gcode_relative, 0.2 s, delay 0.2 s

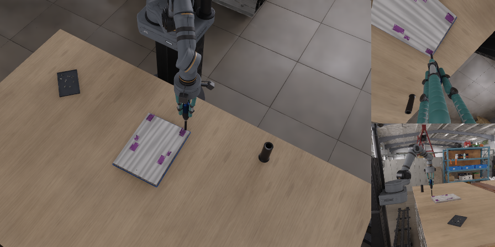R 437 368 172, 2 0 -100, -21 -98 0, 30. Base. Camera 1206 813 1475, -46 -27 -84, -52 85 2

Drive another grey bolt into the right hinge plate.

G91 G1 X-0.2 Y-0.7 Z-2.4 A0.0 B0.0 C0.0 S9.8
